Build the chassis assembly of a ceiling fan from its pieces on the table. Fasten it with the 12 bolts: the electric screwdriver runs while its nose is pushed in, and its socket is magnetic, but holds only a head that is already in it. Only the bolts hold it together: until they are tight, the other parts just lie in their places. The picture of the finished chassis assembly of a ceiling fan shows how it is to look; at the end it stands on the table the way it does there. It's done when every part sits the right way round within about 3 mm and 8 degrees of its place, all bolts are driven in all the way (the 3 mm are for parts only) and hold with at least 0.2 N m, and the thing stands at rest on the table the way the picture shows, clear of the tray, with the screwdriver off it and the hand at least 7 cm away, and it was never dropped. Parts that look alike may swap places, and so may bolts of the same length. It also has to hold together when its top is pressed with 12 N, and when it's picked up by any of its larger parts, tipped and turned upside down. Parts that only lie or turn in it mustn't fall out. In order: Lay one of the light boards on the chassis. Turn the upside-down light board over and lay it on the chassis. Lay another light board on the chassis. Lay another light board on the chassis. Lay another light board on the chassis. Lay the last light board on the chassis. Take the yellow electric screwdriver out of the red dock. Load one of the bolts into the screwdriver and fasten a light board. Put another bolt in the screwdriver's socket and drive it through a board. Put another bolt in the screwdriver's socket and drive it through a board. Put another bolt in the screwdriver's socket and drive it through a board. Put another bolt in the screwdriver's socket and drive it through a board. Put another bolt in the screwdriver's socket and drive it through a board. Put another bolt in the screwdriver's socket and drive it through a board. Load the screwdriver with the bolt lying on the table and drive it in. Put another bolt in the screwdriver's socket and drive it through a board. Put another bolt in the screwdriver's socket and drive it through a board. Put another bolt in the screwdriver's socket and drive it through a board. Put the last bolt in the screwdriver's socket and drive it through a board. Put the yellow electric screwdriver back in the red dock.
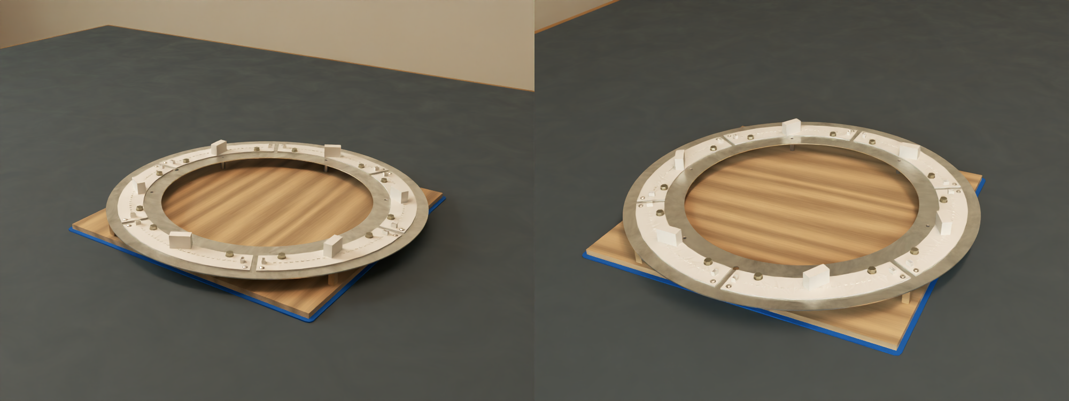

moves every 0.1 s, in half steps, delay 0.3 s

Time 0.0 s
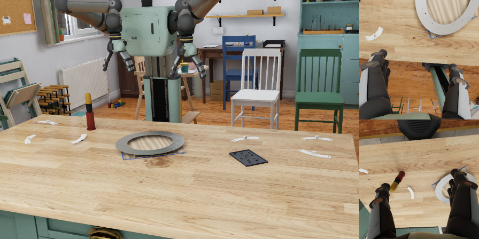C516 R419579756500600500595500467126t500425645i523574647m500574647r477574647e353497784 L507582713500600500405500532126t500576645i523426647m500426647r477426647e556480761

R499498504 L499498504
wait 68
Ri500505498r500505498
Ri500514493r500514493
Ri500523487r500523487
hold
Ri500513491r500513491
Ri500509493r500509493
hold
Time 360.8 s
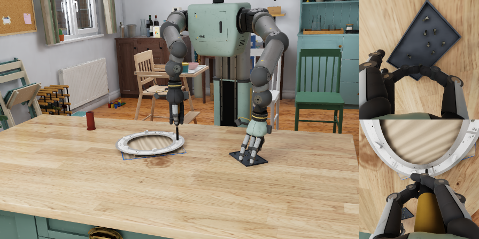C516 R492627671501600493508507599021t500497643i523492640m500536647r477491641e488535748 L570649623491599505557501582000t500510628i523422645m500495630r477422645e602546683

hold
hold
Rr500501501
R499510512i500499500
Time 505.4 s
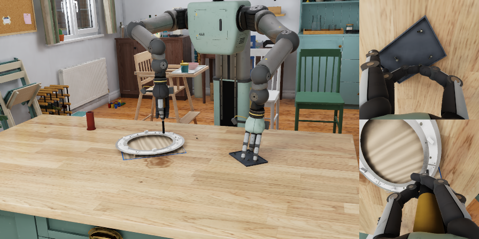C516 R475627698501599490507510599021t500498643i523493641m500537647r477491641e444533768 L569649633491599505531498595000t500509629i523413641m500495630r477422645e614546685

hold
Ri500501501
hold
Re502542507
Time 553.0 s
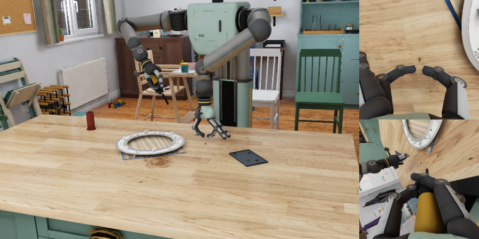C516 R473604751547563438464578551021t500498643i523493641m500536647r477492641e418532864 L525648676501599488414507551011t500515628i523397629m500486630r477399630e584532682

hold
hold
hold
hold
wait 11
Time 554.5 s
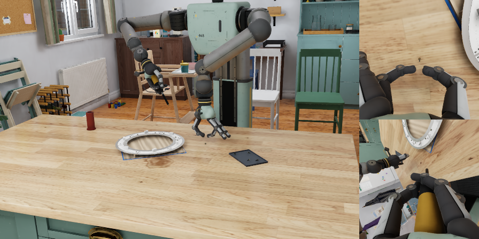C516 R473604751547563438464578551021t500498643i523493641m500536647r477492641e418532864 L525648676501599488414507551011t500515628i523397629m500486630r477399630e584532682

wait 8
Rr500499499 L502504500
L500510500500496500500
L500520498500494500500
Rr500501500 L500526498500492500500
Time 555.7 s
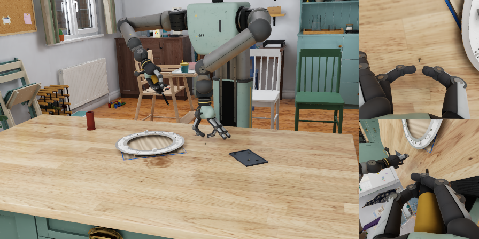C516 R473604751547563438464578551021t500498643i523493641m500536647r477491641e418532864 L524648676501599488414507551011t500515628i523397629m500486630r477399630e584533682

L502526499500492500500
L502520499
L502514500500498500500
L501508502
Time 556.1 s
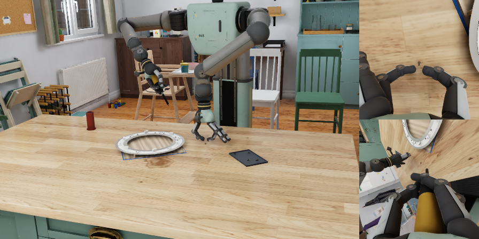C516 R473604751547563438464578551021t500498643i523493641m500536647r477491641e418532864 L524654675502599488411507546011t500515628i523397629m500486630r477399630e582536682

L502502500
hold
Lt500501501
hold
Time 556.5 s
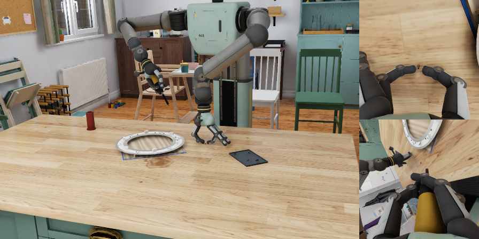C516 R473604751547563438464578551021t500498643i523493641m500536647r477492641e418532864 L524655675502599488411507546011t500515628i523397629m500486630r477399630e581538683

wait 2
Lt500498501m500502500
Lt500496501m500504501
L502502500
Lt500496500m500505500
Lt500497501m500505500
Rr500501501 Lt500497501m500505500
Lt500497501m500504500
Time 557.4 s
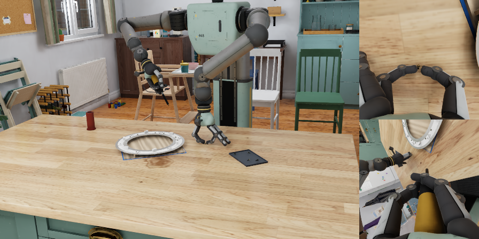C516 R473604751547563438464578551021t500498643i523493641m500536647r477492641e418532864 L524655675502599488411507546004t500512628i523397629m500490631r477399630e581538683

Lt500500499m500502499
Lt500498499i500503503m500505497r500501500
Rr500499499 Lt500496498i500506505m500508495r500504504
Lt500496498r500507506
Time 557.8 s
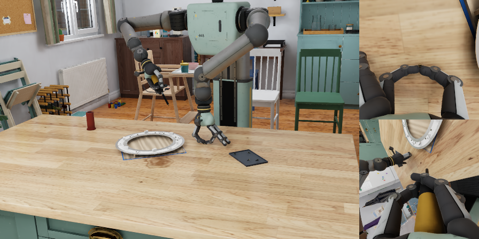C516 R473604751547563438464578551021t500498643i523493641m500536647r477492642e418532864 L524655675502599488411507546000t500509629i523397629m500494631r477399630e581538683

Li500506505r500507505
Rr500500501 L504500501i500506505r500506505
Rr500501501 L504498501i500507505r500505504
L502496500i500507505r500507504
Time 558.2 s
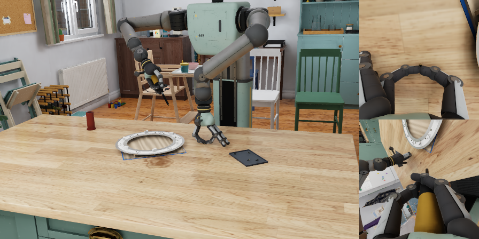C516 R473604751547563438464578551021t500498643i523493641m500536647r477492641e418532864 L524655675502599488411507546000t500509628i523403634m500495630r477405636e581538683

Rr500500499 L502494500r500505503
L501490502i500505503
L501480502
Rm500472492r500500501 L502474500
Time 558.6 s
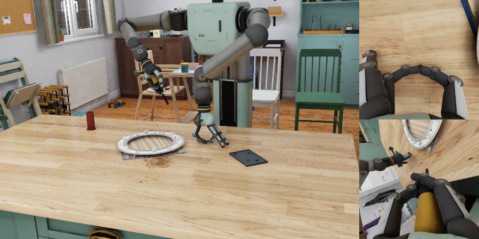C516 R473604751547563438464578551021t500498643i523493641m500536647r477492641e418532864 L524655675503599488411508546000t500509628i523411640m500495630r477412640e581537683

Rr500501501 L502474500i500503502
L502482500i500504502
L502490500i500503501
hold
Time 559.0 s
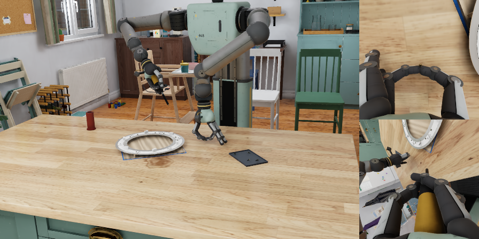C516 R473604751547563438464578551021t500498643i523493641m500536647r477492641e418532864 L524650675502599488411508546000t500509628i523414642m500495630r477416643e582535682

Rr500499500 Li500502501
Li500504502
hold
hold
hold
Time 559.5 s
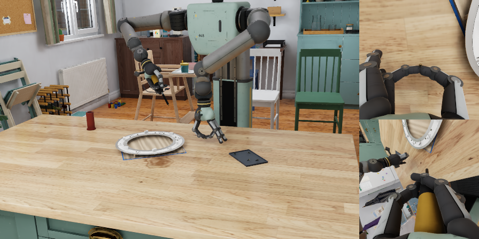C516 R473604751547563438464578551021t500498643i523493641m500536647r477492642e418532864 L524649675502599488411507546000t500509628i523419644m500495630r477416643e583534682

Li500501500
hold
hold
hold
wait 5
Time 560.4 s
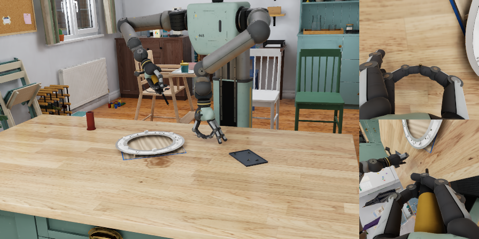C516 R473604751547563438464578551021t500498643i523493641m500536647r477492642e418532864 L524649675502599488411507546000t500509628i523422645m500495630r477416643e583534682

hold
hold
Lm500506497
Rt500517489
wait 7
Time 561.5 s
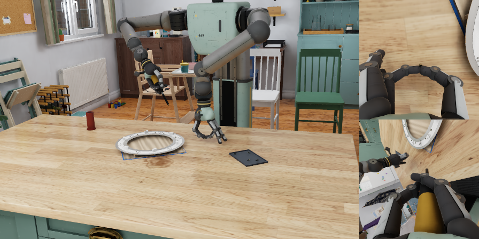C516 R473604751547563438464578551021t500498643i523493641m500536647r477492642e418532864 L524649675502599488411507546000t500509628i523422645m500495630r477416643e583534682

hold
hold
hold
Rt500517490
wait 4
Rr500499499
hold
hold
Rr500501500
hold
hold
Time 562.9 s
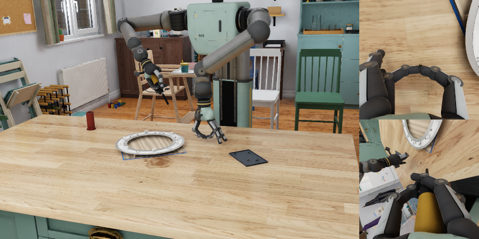C516 R473604751547563438464578551021t500497643i523493641m500536647r477492641e418532864 L524649675502599488411507546000t500509628i523422645m500495630r477416643e583534682

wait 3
R500498502 L502496500
R493496504502500500500 L499488504
R483494508506502501500 L494480507500496502500
R470494513509506504500 L489472512503486505500t500495497
R456492518511508505500 L483470516506470508500
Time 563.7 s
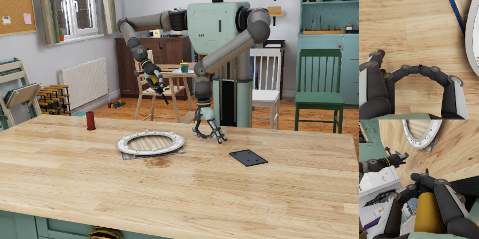C516 R472604752546563438464577552021t500497643i523493641m500536647r477492641e418532865 L524648676502599488411507545000t500509628i523422645m500495630r477416643e583533682

R440490524515510506500 L478474521514448512500
R429490527517512506500 L473482526519428515500
R427490527519514507500 L469490525525412515500
R426488525519514507500 L468498527530402514500
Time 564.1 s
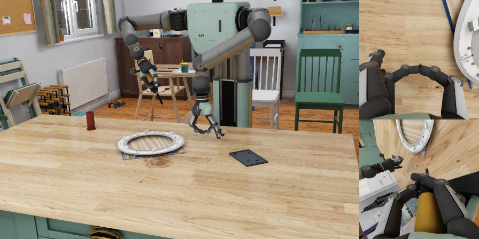C516 R462603755541569441465572560021t500497643i523493641m500536647r477492641e420530869 L520643679499600493403500524000t500509629i523422645m500495630r477416643e584533681

R423490526518514509500 L468502527533400508500
R421490526518516509500 L470502530538400505500
R423488526518516509500 L470498530539402502500
R425488528518516509500 L470498530542402496500
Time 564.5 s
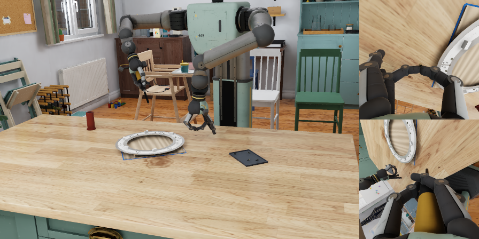C516 R445601761532579447469561572021t500497643i523493641m500536647r477492641e422528873 L512642685489599510411494455000t500509629i523422645m500495630r477416643e588540682

R425488528518516511500 L468500529546402491500
R425490528516516510500 L468502527547406487500
R425490527516516510500 L468500527550410484500e493536513
R425488527516516510500 L468500529552410480500
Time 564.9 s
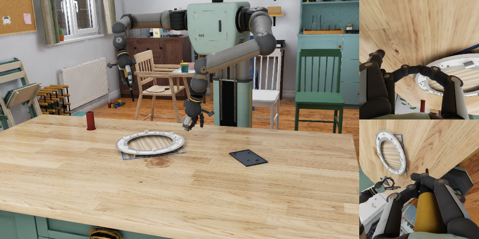C516 R428600767520587455475549583021t500497643i523493641m500536647r477492641e422526873 L505642692477593528465519408000t500509629i523422645m500495630r477416643e590550684

R427488527515516512500 L468500529554414474500
R425490527515518512500 L469502531557416471500
R425488527514518512500r500501501 L468496529560418468500
R425490527513518514500i500498499 L468494529563422464500
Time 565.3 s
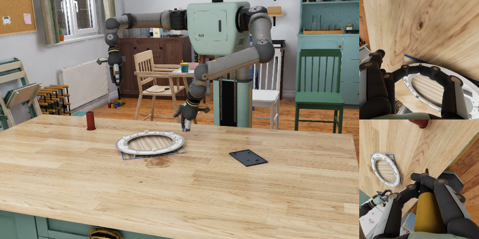C516 R408598774507593464483537591021t500497643i523493641m500536647r477492641e421526872 L496642699466583545539556427000t500509629i523422645m500495630r477416643e588558687

R425490527513518514500 L468494529564426460500
R423490526513518514500r500497498e491490477 L469500531567430457500
R425490527511518513500t500518489 L470502530569434454500
R432490526511516513500 L470498530568438453500e460522521
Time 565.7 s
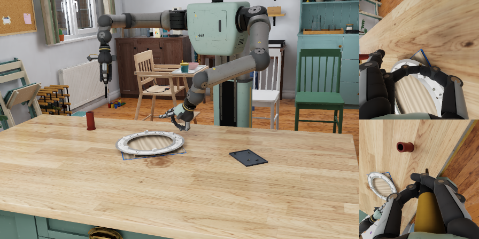C516 R393597779497596472492528596021t500497643i523492641m500536647r477493642e420525869 L489641704458571557578560483000t500509629i523422645m500495630r477416643e584567692

R445492523510514511500 L472488528561448456500
R459490516506512510500r500501500 L480486522551460463500e473504508
R472490512504508507500 L488506515537474474500
R486492507503504505500 L494520509522484485500
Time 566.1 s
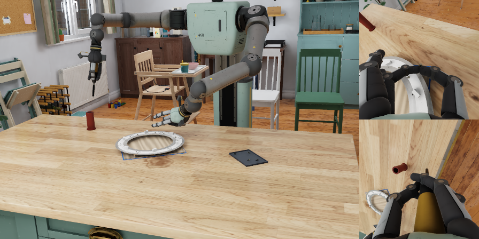C516 R378596785486597480502520598021t500497643i523492641m500536647r477490640e418524865 L482641711452555568587522544000t500509629i523422645m500495630r477416643e576572697

R495494503 L499516506510492492500
hold
R504496501
hold
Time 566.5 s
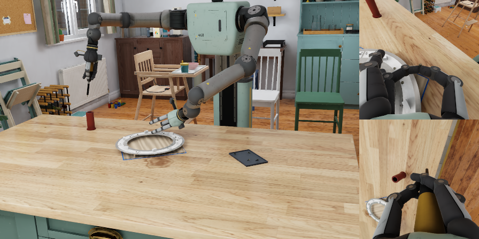C516 R373595786482597482505519598021t500497643i523492641m500536647r477491640e418524864 L479643713449548571581500558000t500509629i523422645m500495630r477416643e571573699

hold
hold
Rr500500501 B500500502
B500499509
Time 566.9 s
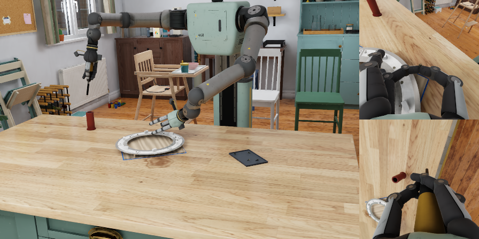C516 R373595786482597482505519598021t500497643i523492641m500536647r477491640e418524864 L479643713449549571581500558000t500509629i523422645m500495630r477416643e572573699

B500498520
B499496532
Rr500499499 B499495542
B499494552
B500493559
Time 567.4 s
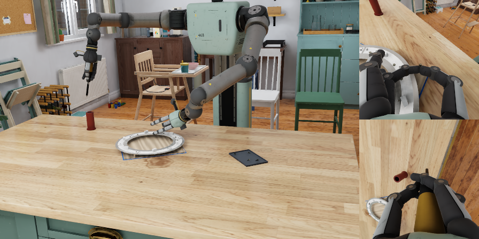C516 R374595779482597482501519598021t500497643i523492641m500536647r477491641e415524857 L483643710446549569579500561000t500509629i523422645m500495630r477416643e577573701

B500492567
Lt500497497m500504498r500495497 B499492573
Li500496498m500503499r500493495 B499491577
Li500493497r500489493 B499491579
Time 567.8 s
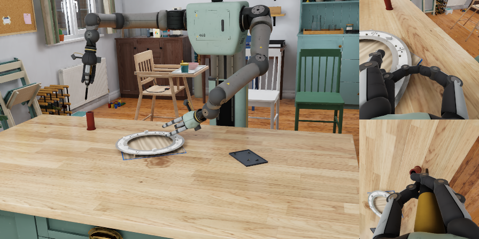C516 R380595752486597479485519597021t500497643i523492641m500536647r477490640e407524833 L499643701436549559568500573000t500509628i523422645m500496630r477416643e594573707

Lt500497498i500492496r500492494 B500491579
Ri500499499 Li500494497r500493495 B499491576
B499491574
Li500498499r500495496 B499492570
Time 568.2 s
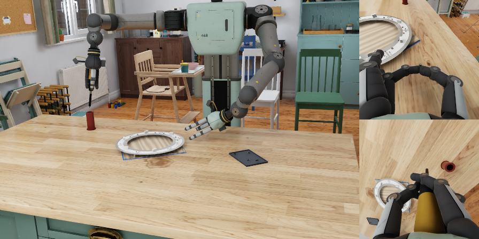C516 R399595710491597476460519590021t500497643i523492641m500536647r477490640e404524800 L527643692423549541547500588000t500509628i523417642m500496630r477412641e616573721

B500493563
Li500499499 B500494557
B500495548
B499496537
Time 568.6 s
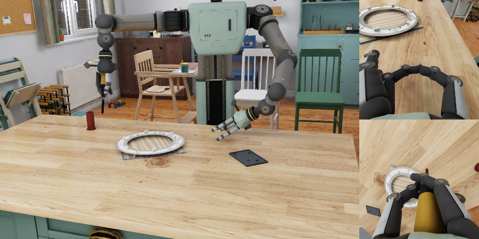C516 R422595681497597475442519579021t500497643i523492640m500536647r477490640e408524770 L551643690416549523527500596000t500509628i523413641m500496630r477411640e631573738

Lr500495496 B499497527
Li500499500 B500498515
hold
hold
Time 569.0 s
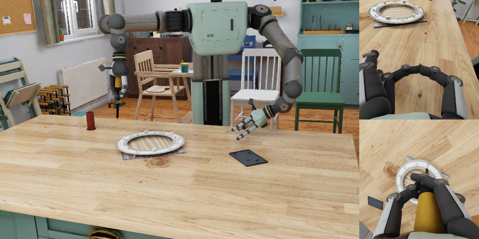C516 R437595667500597475433519572021t500497643i523492640m500536647r477490640e413524754 L565643692414549513515500599000t500509628i523413640m500496630r477411640e639573748

hold
hold
hold
hold
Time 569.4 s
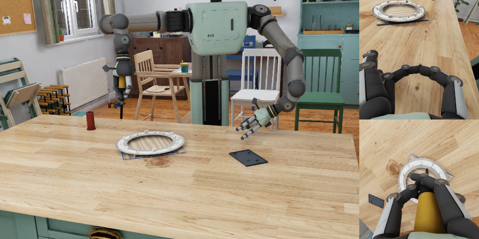C516 R438595666500597475433519571021t500497643i523492640m500536647r477490640e414524752 L565643692413549513514500599000t500509628i523412640m500496630r477411640e639573749

hold
hold
Ri500500501
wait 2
Ri500499499
hold
R501504504 Lm500502499
R499516504
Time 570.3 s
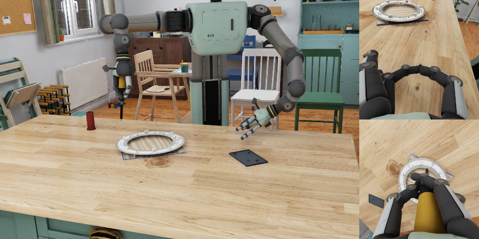C516 R438595666500597475433519571021t500497643i523493641m500536647r477490640e413524753 L565643692414549513515500599000t500509628i523412640m500496630r477411640e639573749

R496538507
R494560509
R492570508
R490570508
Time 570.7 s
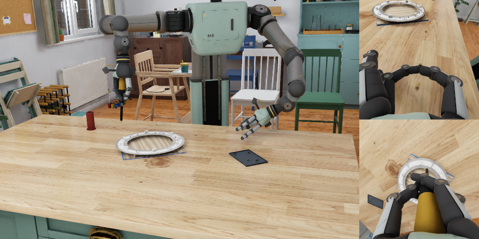C516 R438602667500597475433519571021t500497643i523492641m500536647r477490640e413525753 L565643692414549513515500599000t500509628i523412640m500496630r477411640e639573749

R492556506
R496536507
R500516506
hold
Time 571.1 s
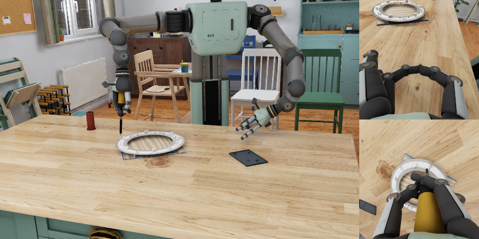C516 R435615667500597475433518572021t500497643i523492641m500536647r477490640e413528754 L565643692414549513515500599000t500509628i523412640m500496630r477411640e639573749

R501496502
hold
hold
hold
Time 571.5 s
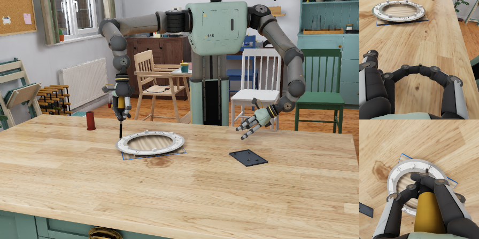C516 R435618668500597475433519571021t500497643i523492641m500536647r477490640e413528754 L565643692414549513515500599000t500509628i523412640m500496630r477411640e639573749

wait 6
Lt500497497
hold
hold
hold
hold
hold
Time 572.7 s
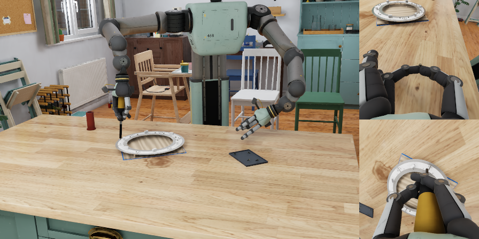C516 R435618668500597475433519571021t500497643i523492641m500536647r477490640e413528754 L565643692414549513515500599000t500509628i523412640m500496630r477411640e639573749

hold
hold
hold
hold
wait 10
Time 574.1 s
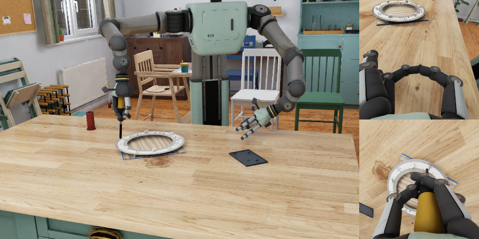C516 R435618668500597475433519571021t500497643i523492641m500536647r477490640e413528754 L565643692414549513515500599000t500509628i523412640m500496630r477411640e639573749

hold
R503496503i500500501m500472492
R504500501
R507504498
R508510494i500499499
R510512492
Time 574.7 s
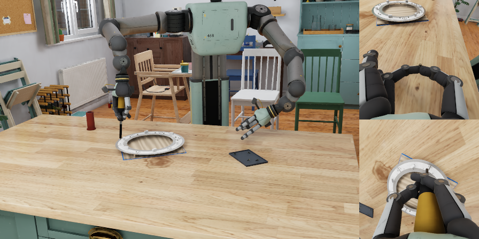C516 R435618668500597475433519571021t500497643i523493641m500536647r477490640e413528754 L565643692414549513515500599000t500509628i523412640m500496630r477411640e639573749

R510514492
R510512494
R507508496
R505502497
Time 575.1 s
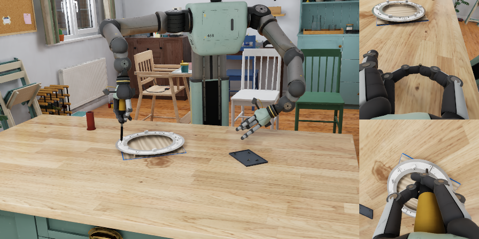C516 R437621666500597475433519571021t500497643i523493641m500536647r477490640e414530751 L565643692414549513515500599000t500509628i523412640m500496630r477411640e639573749

R502502500
R501502502
R501502504
hold
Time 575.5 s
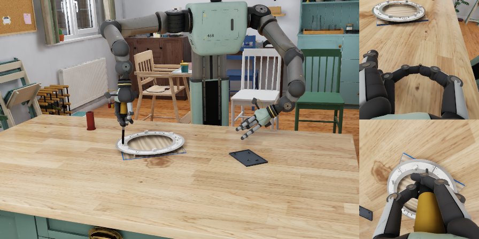C516 R438623664500597475433519571021t500497643i523492641m500536647r477490640e415530749 L565643692414549513515500599000t500509628i523412640m500496630r477411640e639573749

hold
hold
hold
hold
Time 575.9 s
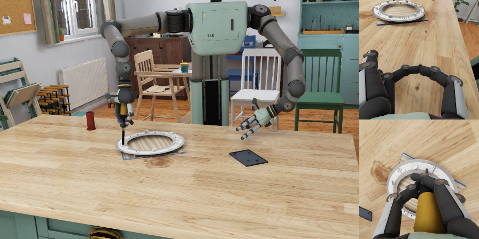C516 R438624664500597474433519571021t500497643i523492641m500536647r477490640e415530749 L565643692414549513515500599000t500509628i523412640m500496630r477411640e639573749

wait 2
R501500504
R502500507
hold
R502500507
R502500507
R503498505502500499500
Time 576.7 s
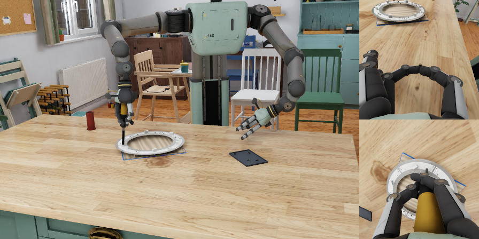C516 R438624665500597474433519571021t500497643i523492641m500536647r477490640e415530750 L565643692413549513515500599000t500509628i523412640m500496630r477411640e639573749

R499494498509500496500
R495494488516500494500
R494494484518500494500
R494496482518500494500
